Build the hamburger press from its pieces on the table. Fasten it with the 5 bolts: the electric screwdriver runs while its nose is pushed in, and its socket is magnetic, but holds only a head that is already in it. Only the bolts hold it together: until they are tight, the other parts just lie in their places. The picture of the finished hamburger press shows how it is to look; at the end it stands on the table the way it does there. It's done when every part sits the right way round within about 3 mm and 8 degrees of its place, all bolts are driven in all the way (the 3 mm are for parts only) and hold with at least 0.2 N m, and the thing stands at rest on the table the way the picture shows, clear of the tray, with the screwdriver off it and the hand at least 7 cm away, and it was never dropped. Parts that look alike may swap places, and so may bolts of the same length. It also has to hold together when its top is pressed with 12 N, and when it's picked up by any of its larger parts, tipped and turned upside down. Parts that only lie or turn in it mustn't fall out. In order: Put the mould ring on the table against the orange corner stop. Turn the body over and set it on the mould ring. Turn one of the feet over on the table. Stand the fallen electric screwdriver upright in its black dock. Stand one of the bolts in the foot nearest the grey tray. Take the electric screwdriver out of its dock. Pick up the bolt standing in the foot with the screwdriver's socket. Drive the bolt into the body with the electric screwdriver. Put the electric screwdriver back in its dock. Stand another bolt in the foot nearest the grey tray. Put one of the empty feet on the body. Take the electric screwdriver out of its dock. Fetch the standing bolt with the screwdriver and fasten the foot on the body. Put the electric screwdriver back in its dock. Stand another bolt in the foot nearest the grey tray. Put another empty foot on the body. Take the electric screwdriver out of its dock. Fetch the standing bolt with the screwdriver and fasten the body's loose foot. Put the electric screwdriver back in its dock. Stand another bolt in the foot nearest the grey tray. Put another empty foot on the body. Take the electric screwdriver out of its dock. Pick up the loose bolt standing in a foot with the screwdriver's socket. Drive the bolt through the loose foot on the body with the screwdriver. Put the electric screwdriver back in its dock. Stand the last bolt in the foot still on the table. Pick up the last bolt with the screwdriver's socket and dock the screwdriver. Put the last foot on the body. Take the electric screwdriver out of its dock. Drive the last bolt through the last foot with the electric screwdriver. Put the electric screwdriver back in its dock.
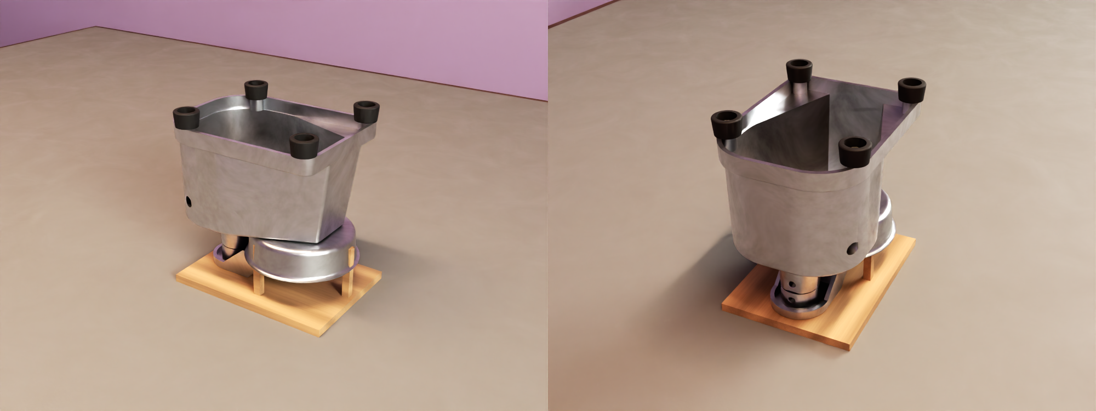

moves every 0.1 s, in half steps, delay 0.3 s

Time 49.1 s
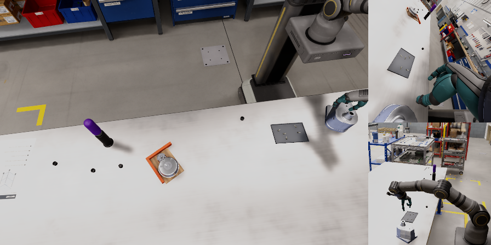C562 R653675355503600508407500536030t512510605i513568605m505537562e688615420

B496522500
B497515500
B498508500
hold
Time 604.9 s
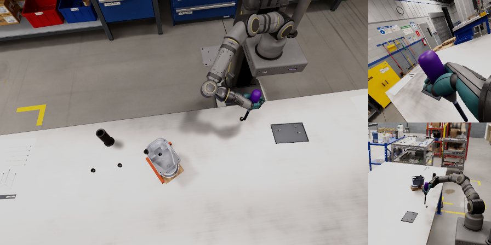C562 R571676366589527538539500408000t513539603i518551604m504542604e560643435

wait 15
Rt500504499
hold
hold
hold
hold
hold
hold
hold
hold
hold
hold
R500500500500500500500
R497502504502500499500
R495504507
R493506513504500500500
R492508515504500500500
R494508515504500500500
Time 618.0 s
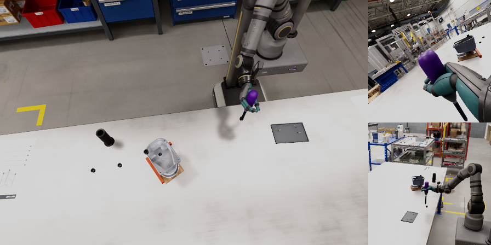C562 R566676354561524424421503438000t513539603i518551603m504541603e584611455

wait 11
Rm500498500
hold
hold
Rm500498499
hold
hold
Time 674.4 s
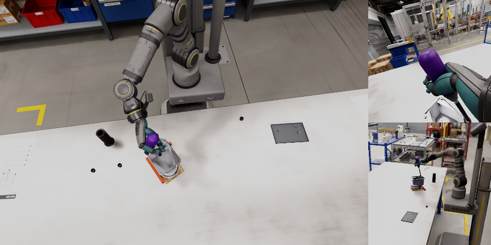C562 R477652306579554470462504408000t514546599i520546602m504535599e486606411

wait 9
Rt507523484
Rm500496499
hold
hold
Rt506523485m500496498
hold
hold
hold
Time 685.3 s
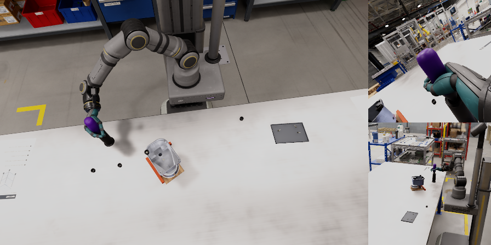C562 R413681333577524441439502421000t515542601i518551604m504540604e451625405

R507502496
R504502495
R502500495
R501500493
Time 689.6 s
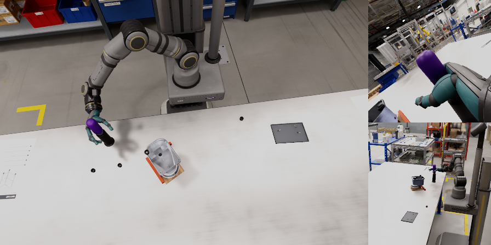C562 R414682332578521441439502421064t513504605i518585605m504574606e451626405

R482498517i500497500
R464490531i500497500
R453484539
R448474539
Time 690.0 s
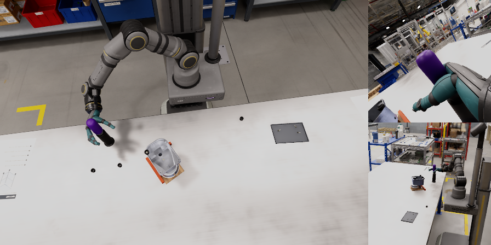C562 R413682332578521441439502421074t512497605i518584605m503581606e451626405

R453468535
R464468526
R472472520
R484482513
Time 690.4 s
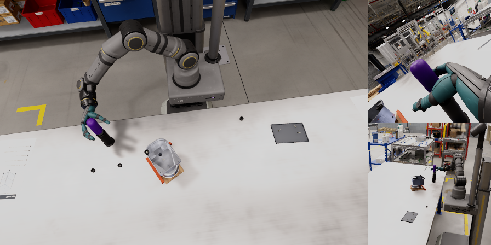C562 R407680338578521441439502421072t512497605i518581605m503581606e449627407

hold
R498496501
hold
hold
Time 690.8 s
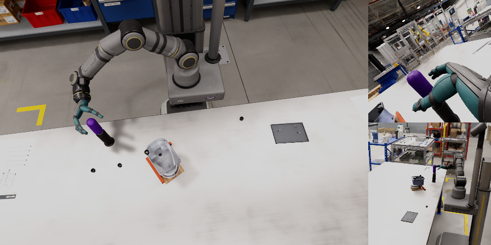C562 R402675342578522441439502421072t512497605i518581605m503581606e447628409

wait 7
Ri499501500m500497499
Rt501498500i498503500m500481495
Rt500495499i496506499m501465481
Rt500494499i496506499m502461464
Rt500495499m502476465
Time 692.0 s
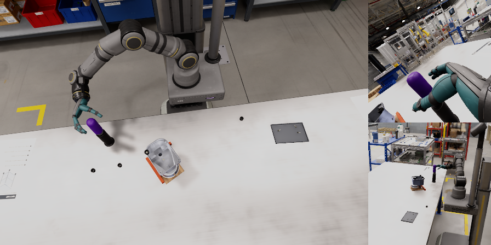C562 R401675342578521441439502421072t512497605i518582605m503581606e447628409

Rm501490479
hold
Rm500498495
hold
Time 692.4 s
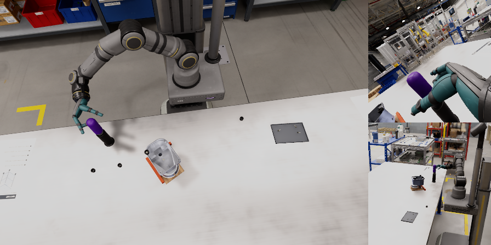C562 R401675342578521441439502421060t512491604i514588604m505539573e447628409

hold
hold
hold
hold
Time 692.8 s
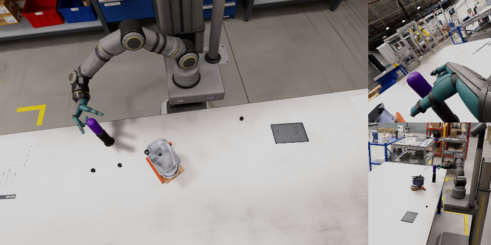C562 R401675342578521441439502421059t513490603i513587605m505537564e447628409

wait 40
R492494507
R482488517i499499500
R467480527t500506501i499494500
R458474536t500509499i499488492
R471462530503498501500t500512494i500489490
R492450518504498500500t500513488i501490486
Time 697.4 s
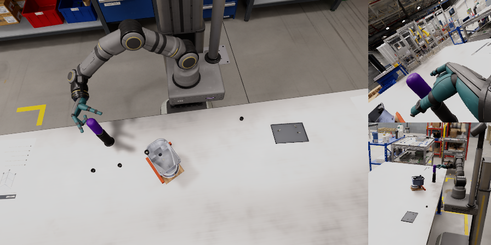C562 R400674343578522441439502421058t513490603i513585605m505536563e447628409

R530438504513492495500t500511488i501491492
R563434498523484492500t501511491i501490496
R586440495533478489500t501511496i501490499
R595452494538474491500t501510498i501488500
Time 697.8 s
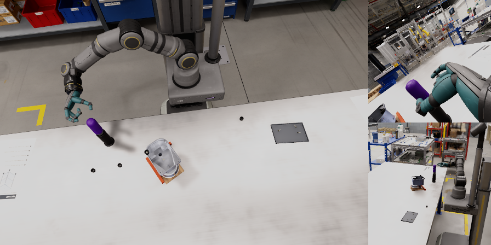C562 R396668348578522442439504421035t513506597i513570594m505536563e446629411

R595466494541474492500t501511500i501490500
R595474494542472493500t501508500i501495500
R592478493542474498500i500497500
R594478493543474500500t500504500i500499500
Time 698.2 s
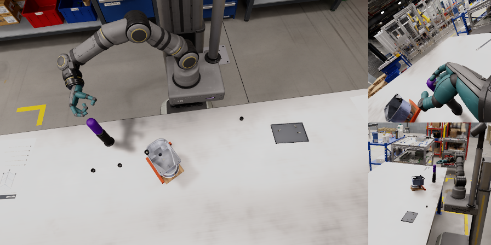C562 R409659348585527455449520416016t514518591i514557592m505536563e454621410

R594480493543474504500t499501498i501492497m500500499
R598484492542474507500t501510494i503485491m500500497
R602486490542474511500t502517490i504481487
R604488491542474514500t500496502i499506503m500500499
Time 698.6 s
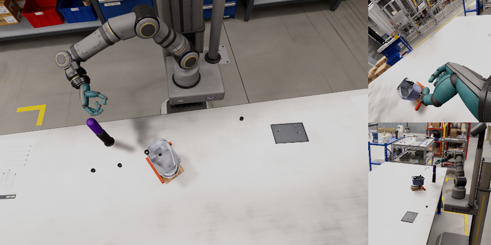C562 R424655347591533474461541417007t515525591i515553592m505536562e462615409

R607490492539474518500t500495504m500500502
R608494494538474520500
R608498494536474524500
R609500496533474528500
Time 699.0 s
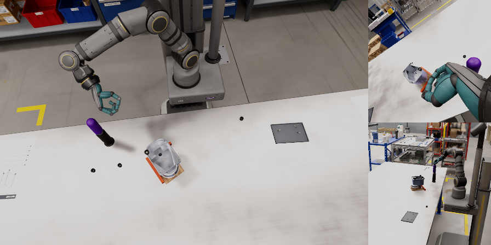C562 R440653347591542495470557424000t515530588i517545588m505536560e471611409

R611502495530474529500
R614502495526472531500
R616506496521472534500
R618510495517472536500
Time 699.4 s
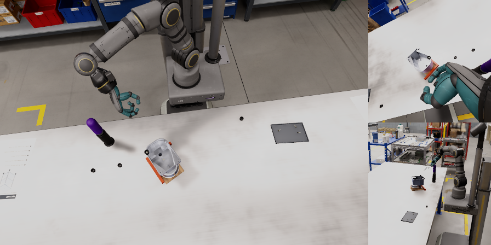C562 R457653347584552517472568432005t515527591i515553592m505536562e481607411

R621514496512472539500
R623514497508470539500
R623516497503470539500
R623518497499470539500
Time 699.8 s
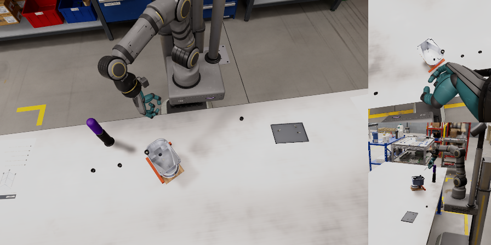C562 R474655346569563535469570436005t515527591i515553592m505536562e489605415

R624522494495468537500
R627524495489468535500
R629526499486466533500
R628526501482466530500
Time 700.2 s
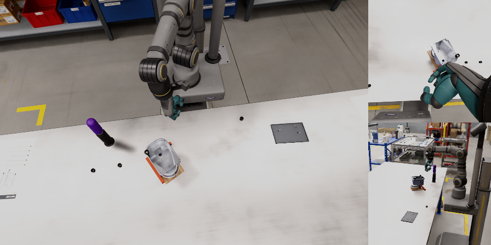C562 R493658346547575546465564432005t515527591i515553592m505536562e495604420

R626528502478464526500
R624530503476464522500
R624534503474462519500
R624536503474462514500
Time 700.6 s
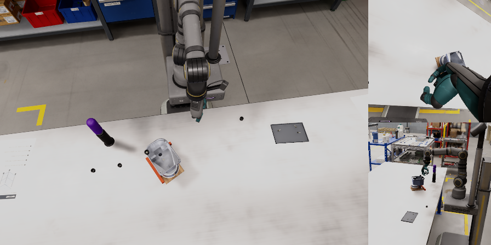C562 R513662346523585547468552421005t515527591i515553592m505536562e499604423

R624540501474460512500
R624542503473460508500
R622544502472460504500
R621548501473458501500
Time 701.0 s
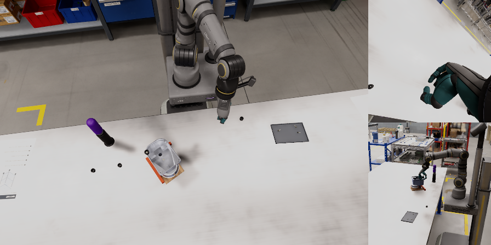C562 R533667345504593537480537409005t515527591i515553592m505536562e500604424

R618552500476458497500
R619556497477456494500
R620560499477456492500e515516426
R621564501479456491500
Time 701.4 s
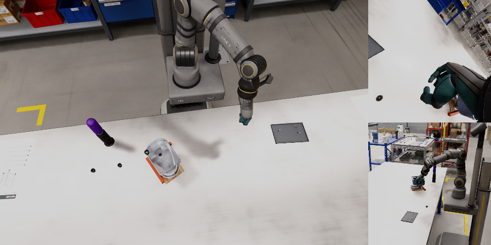C562 R552675345494597523501523403005t515527591i515553592m505536562e501604419

R617568502481456490500
R616572503484458488500
R608578503487462489500
R604584503490466490500
